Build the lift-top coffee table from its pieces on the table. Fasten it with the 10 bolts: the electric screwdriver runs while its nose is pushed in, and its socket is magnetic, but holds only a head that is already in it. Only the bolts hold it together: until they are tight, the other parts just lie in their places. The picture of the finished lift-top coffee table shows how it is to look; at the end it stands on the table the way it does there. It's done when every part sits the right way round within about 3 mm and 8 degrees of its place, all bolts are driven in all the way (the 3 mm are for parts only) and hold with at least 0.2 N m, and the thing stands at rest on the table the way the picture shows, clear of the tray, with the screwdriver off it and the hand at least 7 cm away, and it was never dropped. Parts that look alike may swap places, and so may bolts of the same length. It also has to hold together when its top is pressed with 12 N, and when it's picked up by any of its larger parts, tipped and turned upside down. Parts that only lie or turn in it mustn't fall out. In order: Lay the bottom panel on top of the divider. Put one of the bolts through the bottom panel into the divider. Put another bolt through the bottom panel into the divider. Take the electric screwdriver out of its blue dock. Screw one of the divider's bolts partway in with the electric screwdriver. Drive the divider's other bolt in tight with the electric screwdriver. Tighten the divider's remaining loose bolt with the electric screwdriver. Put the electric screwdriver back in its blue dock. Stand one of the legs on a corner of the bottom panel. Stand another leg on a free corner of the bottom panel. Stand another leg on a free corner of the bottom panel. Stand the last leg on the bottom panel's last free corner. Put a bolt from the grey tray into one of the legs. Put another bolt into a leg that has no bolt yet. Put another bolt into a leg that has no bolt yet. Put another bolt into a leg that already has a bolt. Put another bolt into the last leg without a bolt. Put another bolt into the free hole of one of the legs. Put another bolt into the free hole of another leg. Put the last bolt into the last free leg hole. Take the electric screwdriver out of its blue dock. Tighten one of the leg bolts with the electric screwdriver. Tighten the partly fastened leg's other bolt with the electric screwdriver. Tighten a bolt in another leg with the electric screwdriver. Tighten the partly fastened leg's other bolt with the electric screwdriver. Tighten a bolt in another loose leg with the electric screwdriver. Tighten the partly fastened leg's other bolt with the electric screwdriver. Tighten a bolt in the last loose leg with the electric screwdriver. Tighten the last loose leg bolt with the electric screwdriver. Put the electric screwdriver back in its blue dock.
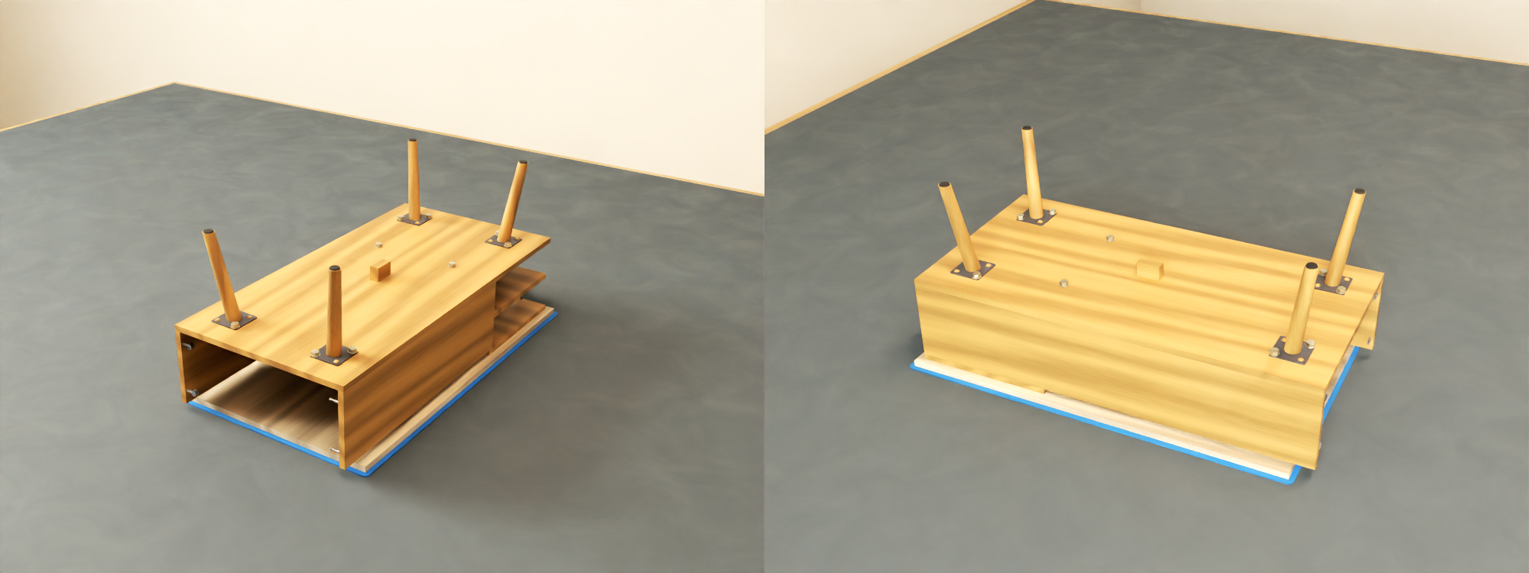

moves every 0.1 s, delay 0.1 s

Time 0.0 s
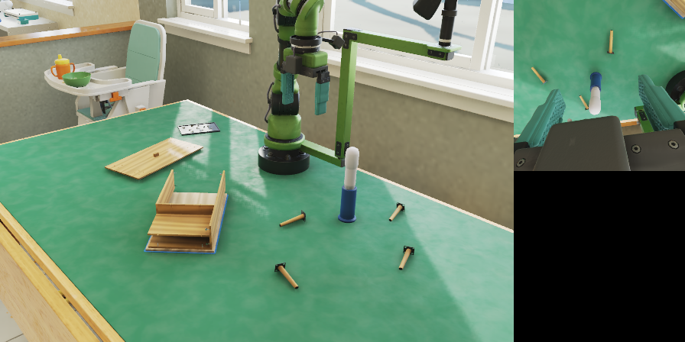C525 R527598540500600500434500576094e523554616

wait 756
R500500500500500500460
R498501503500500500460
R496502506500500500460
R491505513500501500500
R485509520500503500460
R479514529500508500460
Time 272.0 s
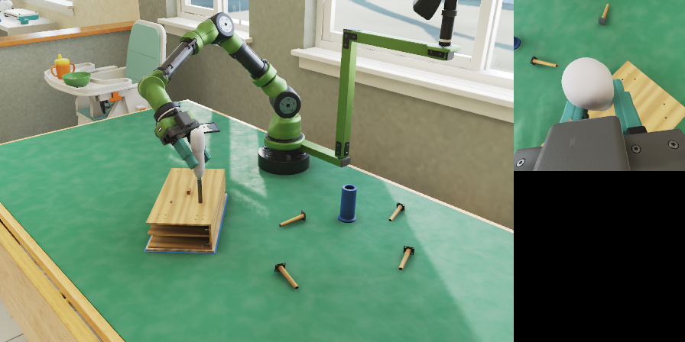C525 R467634542556569454436500423033e473568631

hold
R500508502
R500509502
hold
hold
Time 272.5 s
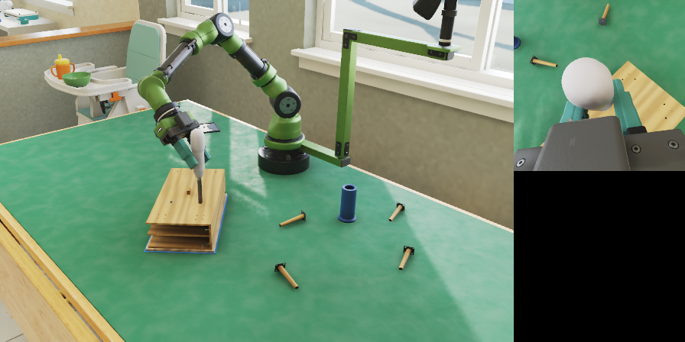C525 R466634542556569454437500422033e473569631

hold
R500508501
hold
hold
hold
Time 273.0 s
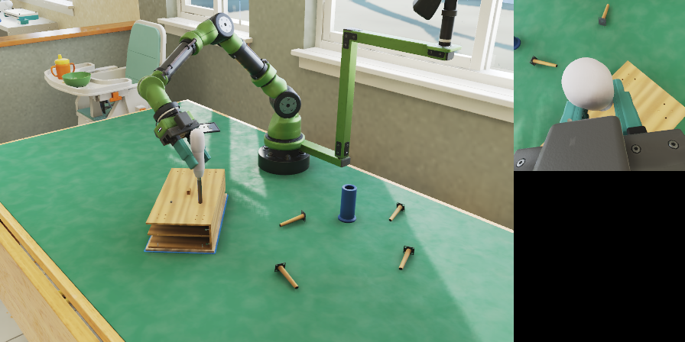C525 R466634542556569454437500423033e473569631

hold
hold
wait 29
R500507501
R500503501
R500499500
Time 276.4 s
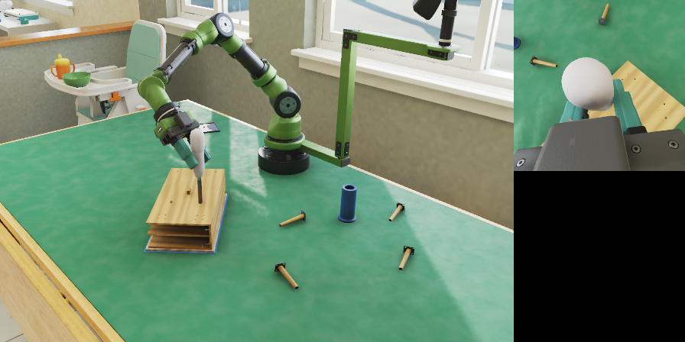C525 R466634542556569454437500423033e473569631

R500494500
R500491500
R500490500
R501492500
R507494500
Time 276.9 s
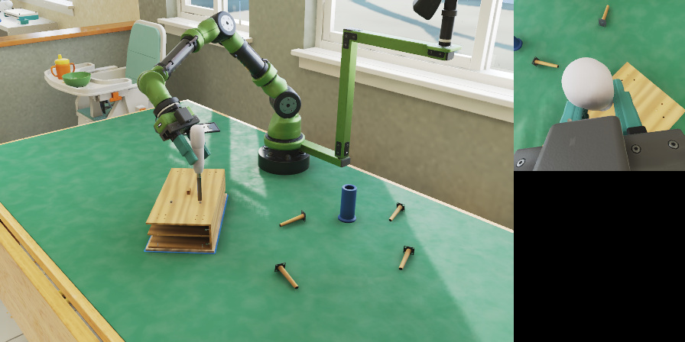C525 R467630542555570455437500423033e475567631

R514494502
R527494504500498500500
R539493506500497500500
R547493507500495500500
R549494507500494500500
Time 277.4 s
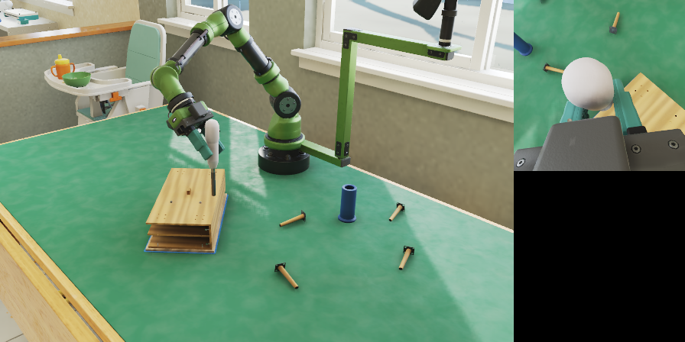C525 R480627544556570457439500421033e484560634

R551493507500493499500
R553493507500492499500
R553493508500492499500
R553493508501493499500
R553493508501493499500
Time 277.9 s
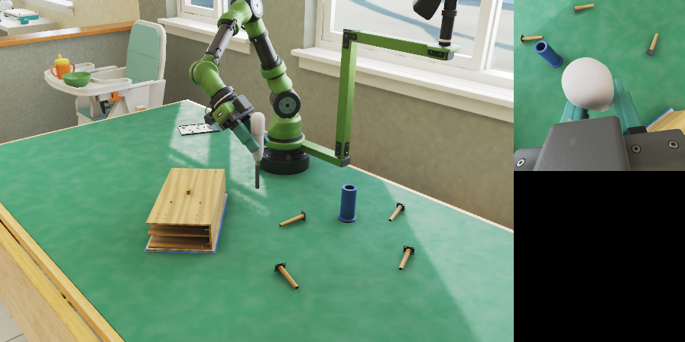C525 R509624547562570464450501413033e499553635

R553493508500493499500
R551492508500493499500
R550492508500493500500
R551493508500492500500
R551494508500493499500
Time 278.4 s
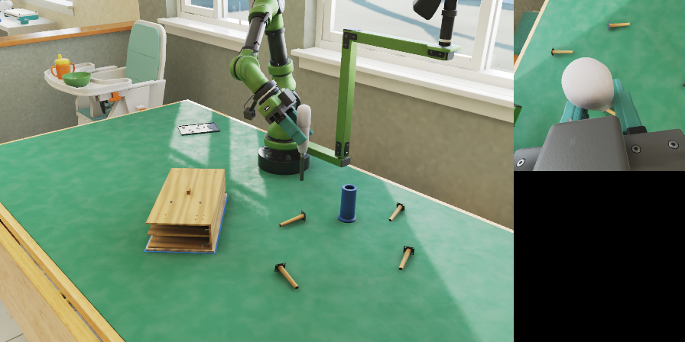C525 R537621552566570473461501408033e515550637

R549494508500494499500
R544497507500495499500
R535502505500496499500
R524508503
R515520502500499500500
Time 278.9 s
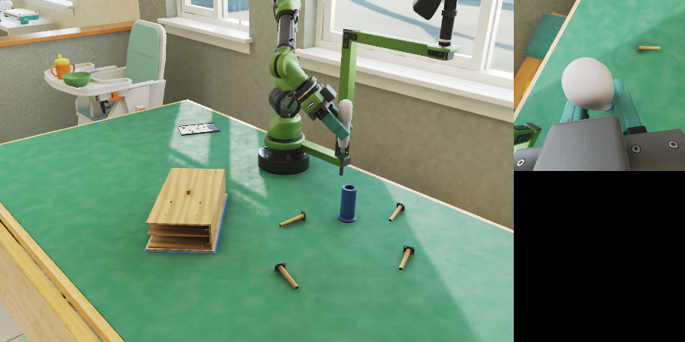C525 R560620555569569480471502404033e522549638

R509532501e454506482
R504541500
R500543500
R499538500
R499529499
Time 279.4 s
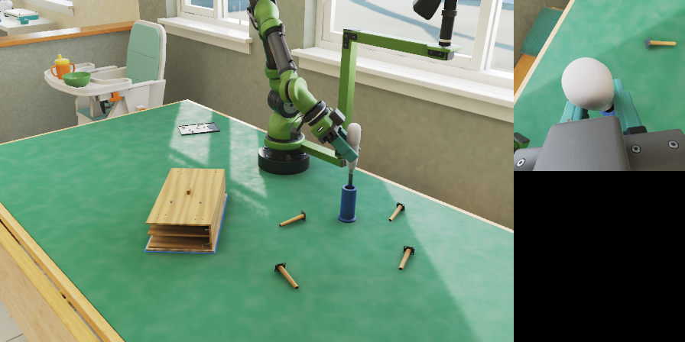C525 R563639556569569481471502404033e500555625

R499520499
R499513500
R499507501
R499504500
R499501500
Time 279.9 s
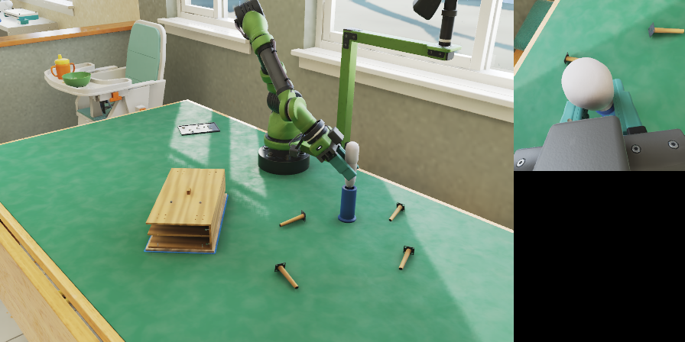C525 R563648556569570480471502404033e496558620

hold
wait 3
R500500500
R500501500
R500503500
R500503500
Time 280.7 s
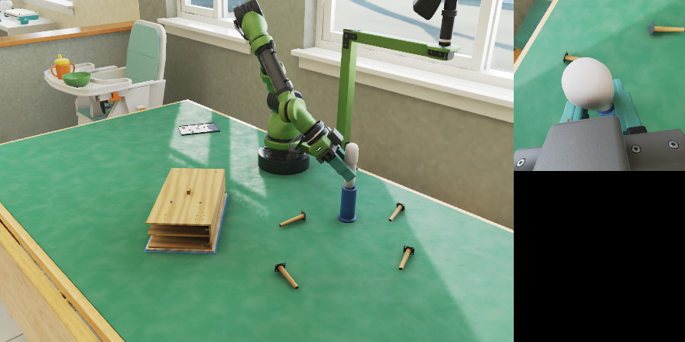C525 R563648555569570480471502404033e495558619

R500503500
R500503500
R500503500
R499503500
R499503501500500500529
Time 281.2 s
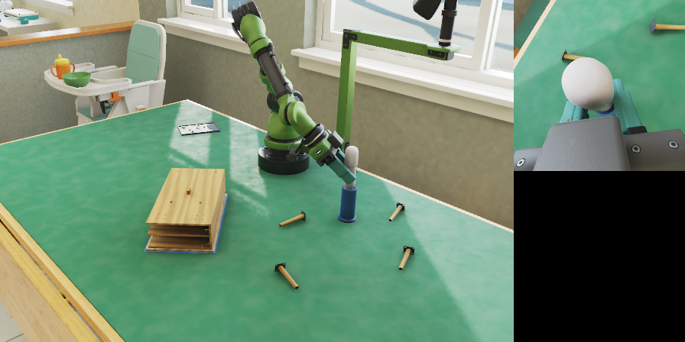C525 R563650555569569480471502404033e494560618

R499502501
hold
hold
hold
hold
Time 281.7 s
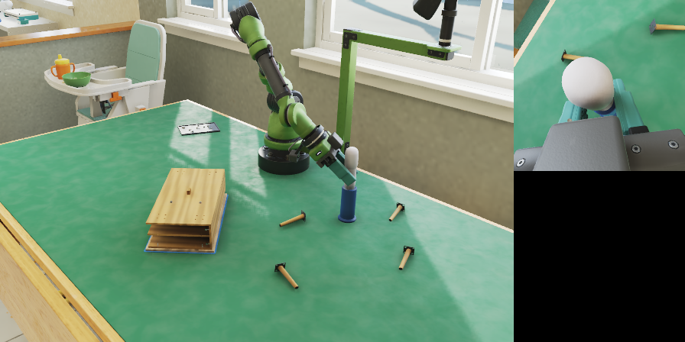C525 R563651556569569480471502404050e494560617

hold
hold
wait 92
R499499500
R496498501
R490495503
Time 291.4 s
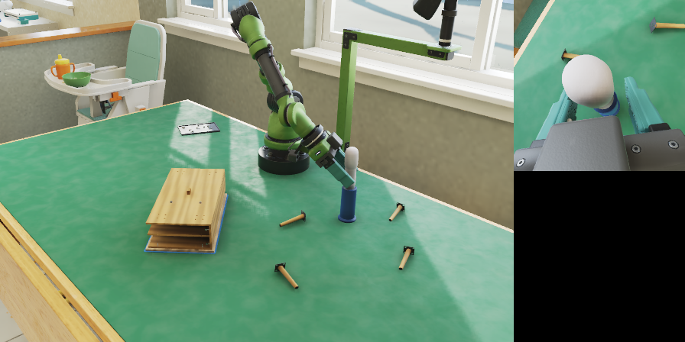C525 R562650556569569480471502404062e494559618

R482492506
R477489507
R476487505
R479481499502500500464
R482471488505502499500
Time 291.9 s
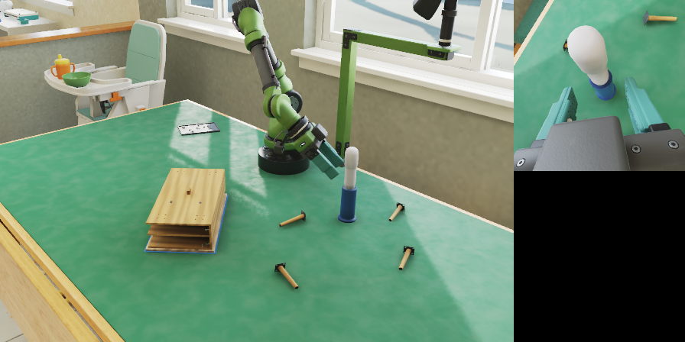C525 R551644558569570481471502404062e496556628

R484464480511505499500
R487463477521509500500
R492469477526511501500
R500479478524511501500
R508490479522511501500
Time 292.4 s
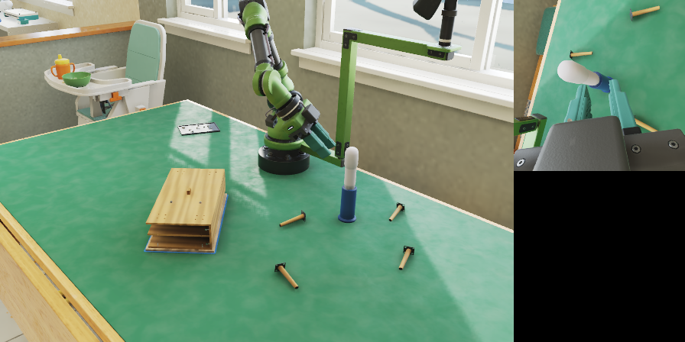C525 R546627546567574495457534417026e499557621

R515500479523512502500
R522509480526514503500
R530518483530516505500
R534524488533517507500
R537526494534518509500
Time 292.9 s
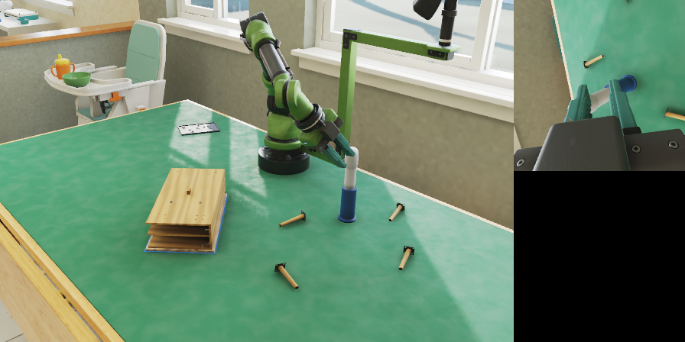C525 R558633537563576518436564458026e503567598

R537527498534518511500
R535527503533518513500
R534527506532518514500
R533527509532517515500
R531528513532517517500
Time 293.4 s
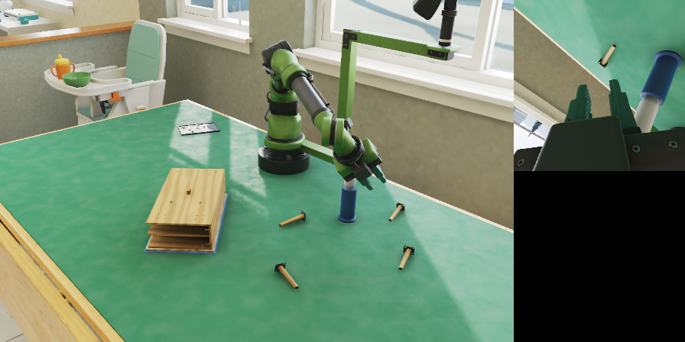C525 R577647539555570545417552521026e518582581

R529530517531516518500
R526531522529514518500
R519533529526512518500
R513531530520509514500
R510526524511505508500
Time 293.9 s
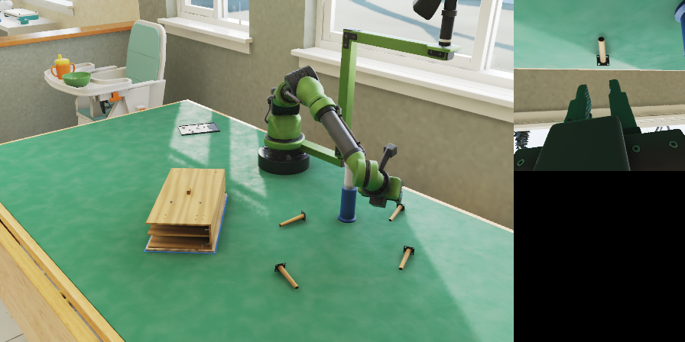C525 R589664552548558566417504556026e531594574

R508520515
R506514508
R503509504
R501504502
hold
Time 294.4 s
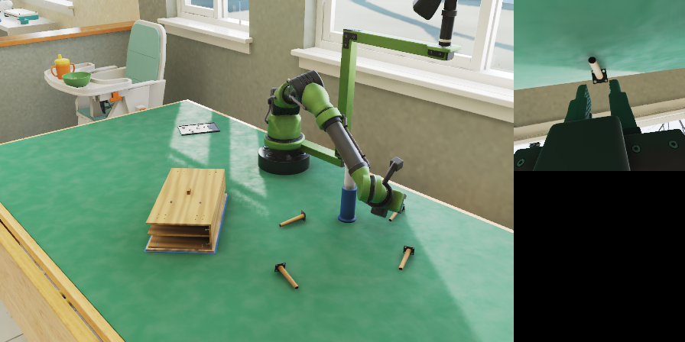C525 R592671557547557567418501557026e533596574

hold
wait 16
R500502500
R501504501
R501506502e496504498
R501508503
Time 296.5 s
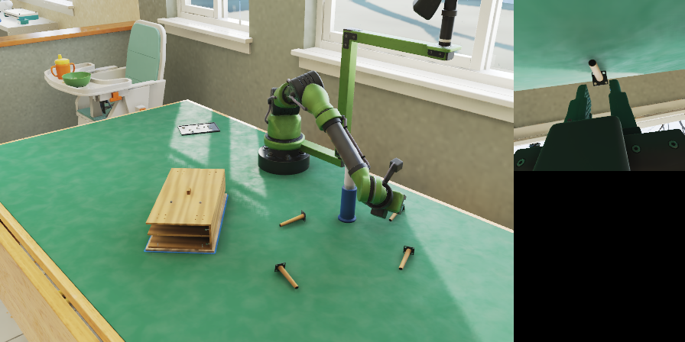C525 R592672557547557567418501557026e532596573

R501509503e496506497
R503509504
R502508503
R502506503
R501504502
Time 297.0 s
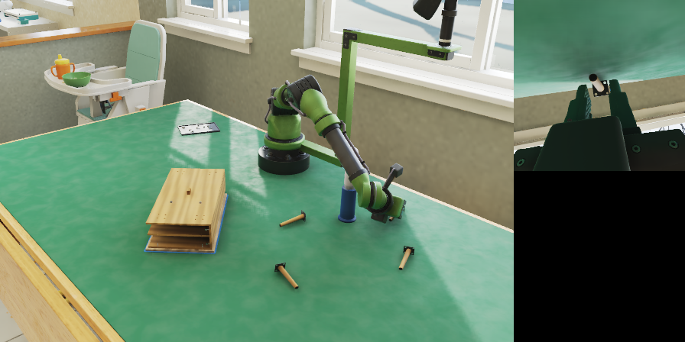C525 R593677558547557567418501557026e531599572

hold
hold
R500499500500500500474
hold
hold
hold
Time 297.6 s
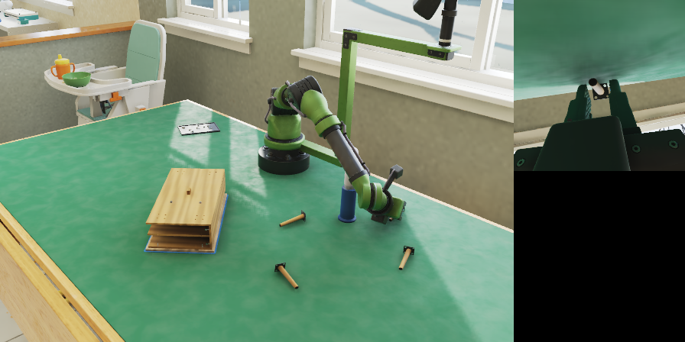C525 R593677559547557567418501557019e531599572

hold
hold
hold
hold
hold
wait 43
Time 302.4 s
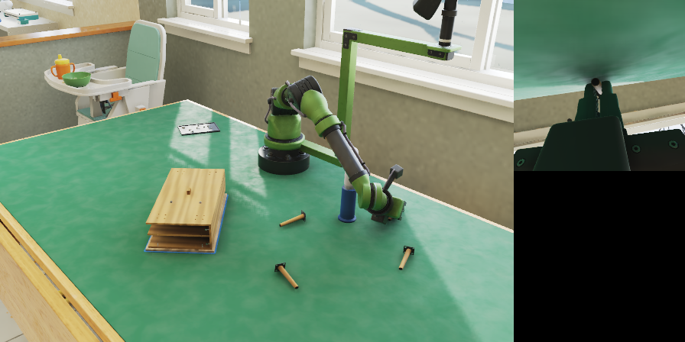C525 R593677559547557567418501557008e531599572

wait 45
R501496499
R501492499
R500487500
R497484498501501501500
R491482492501504503500
R483482485501508506500
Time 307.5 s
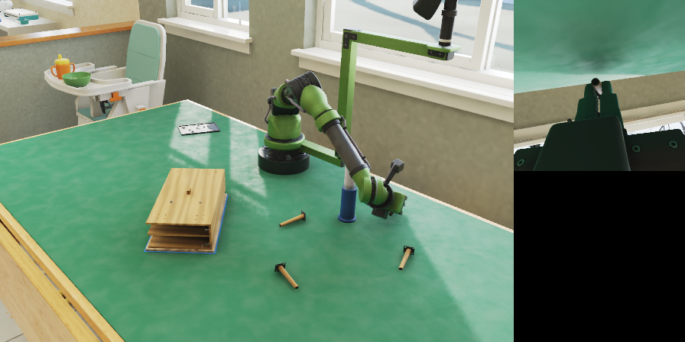C525 R593671558547557567419499558008e530595574

R473479478502513510500
R466477475503517512500
R462477475504519513500
R460478477505519513500
R457479480505520513500
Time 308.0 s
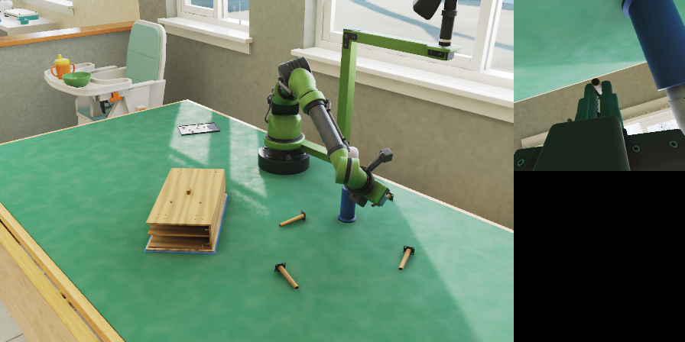C525 R576660546553564556440482578008e523585579

R456479483506521512500
R454481485508522512500
R452483487509523512500
R450485490509523512500
R449486494510524511500
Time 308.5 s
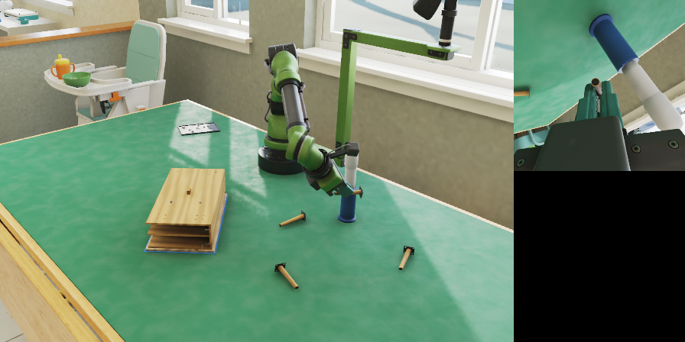C525 R551649538558570542482461590008e515577585

R449487496512525510500
R449488498513526510500
R450489501513526510500
R451490505513526509500
R451490508514527508500
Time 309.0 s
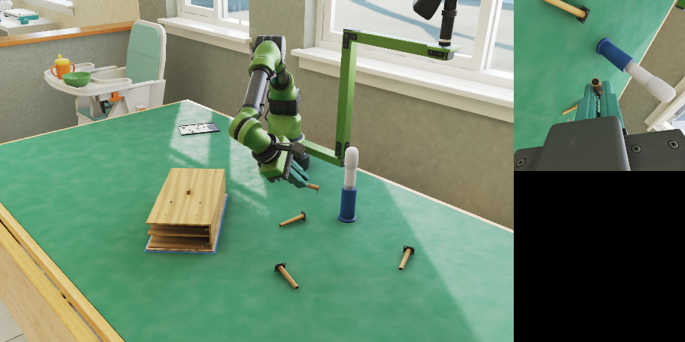C525 R524643537561573530532443575008e508573590

R451490509515527508500
R451490512516528507500
R451491515516528506500
R451493518517529506500
R453495520517529505500
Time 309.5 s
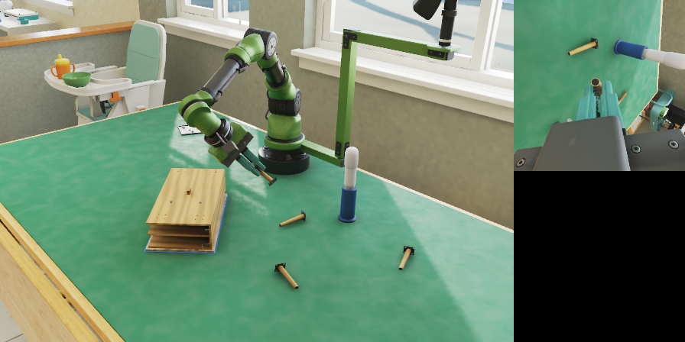C525 R497638543564574518569433529008e500571595

R454496522517529504500
R455496524518530503500
R457496526519530502500
R458497528519530500500
R459500531520531499500
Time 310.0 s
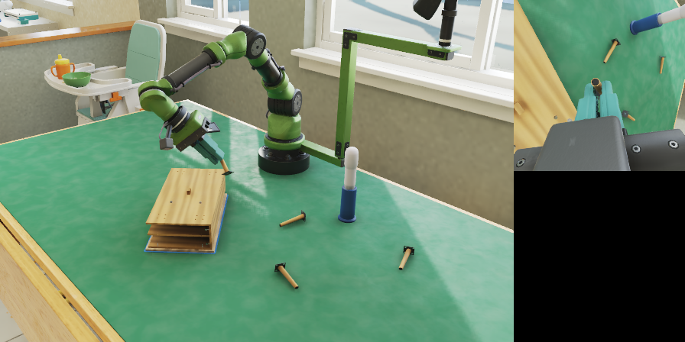C525 R473635556567574506571438466008e492572599

R460502535521531498500
R463505536521531497500
R466509537522530496500
R469513537522530494500
R473515536521529493500e475513510
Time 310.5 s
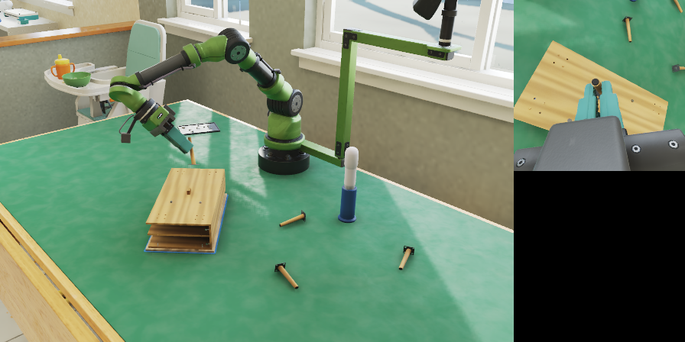C525 R453638575572570494532460414008e481577602

R478515533519525493500
R484514527515520494500e481509513
R490514518510512496500
R495513509505506498500
R498513503
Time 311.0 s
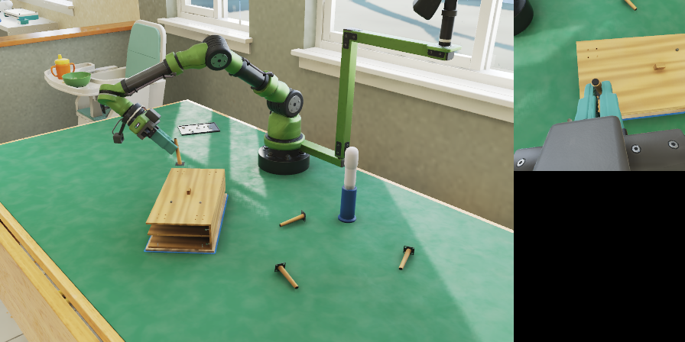C525 R443646589575564486494485401008e472582606

R499512500
R500509500500500500500
R500505500
hold
R500501500
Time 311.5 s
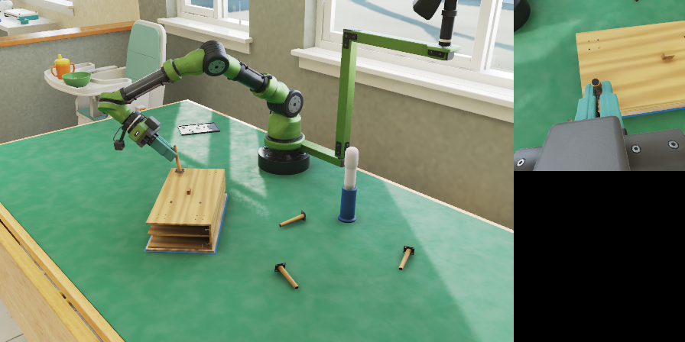C525 R443650589575564485492486401008e471584605

hold
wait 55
R500501500
R501502501
R501502501
hold
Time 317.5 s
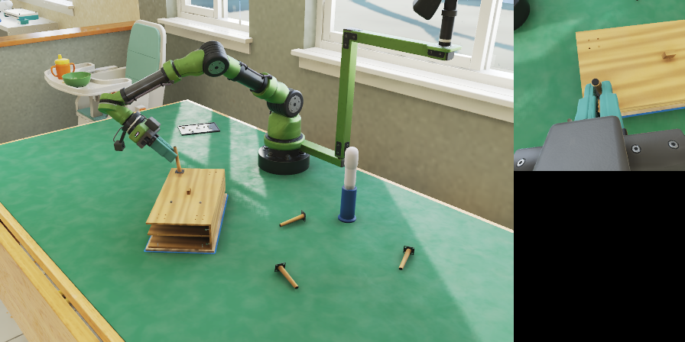C525 R443651589575564485493486401008e472584605

R500501500
hold
R499501500
hold
hold
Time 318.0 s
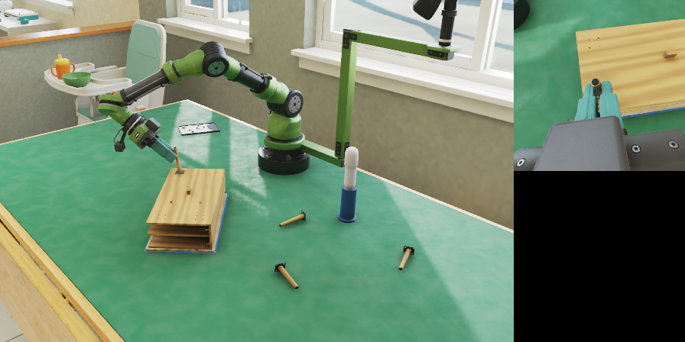C525 R443651589576564485492486401008e471584605

R500501500
R501501501
hold
R500502501
hold
hold
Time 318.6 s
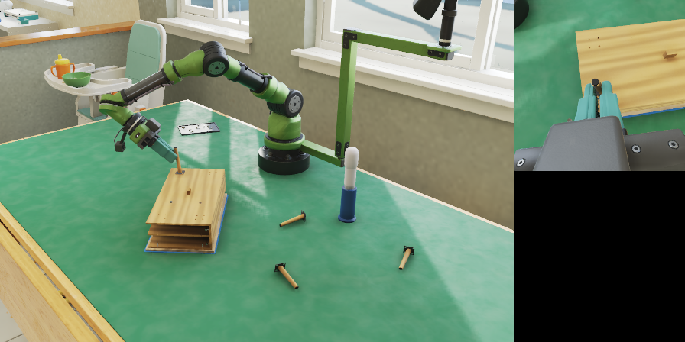C525 R443652589575564484492485401008e471584605

R500502501
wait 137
R500502501501500500518
hold
hold
hold
R500502500500500501500
R500500500
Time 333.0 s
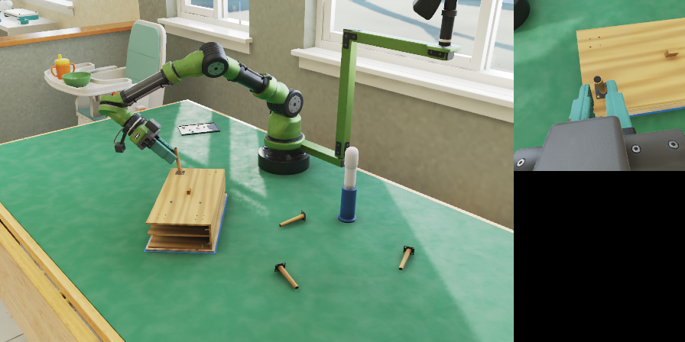C525 R443652590576564485492486401026e471585604

R499499500
R497496500
R495492501
R491487502
R490484501500499500500
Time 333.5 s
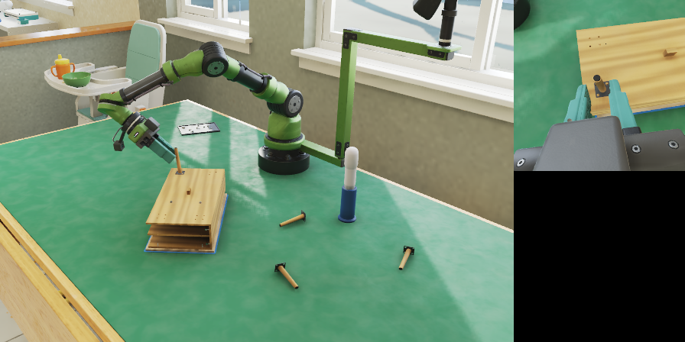C525 R442650590575564485492486401026e470584607

R495481501499498500500e496491517
R505477499496495501500
R519472498490489502500
R531469495484481503500
R536470494478474504500
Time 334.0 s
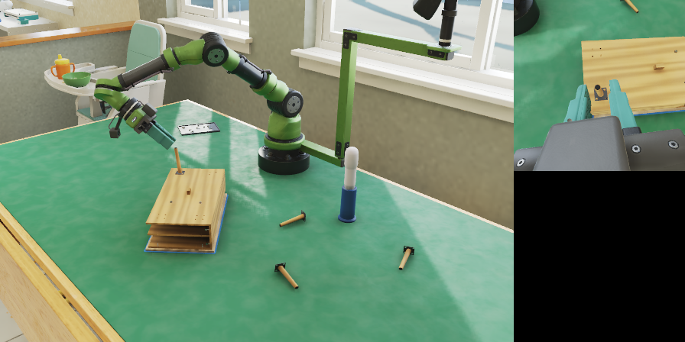C525 R445637590575565487505476403026e475574613

R538476493475470504500
R540483492474468502500e524477514
R543490490473467501500
R544496489473468500500
R544500487474468499500
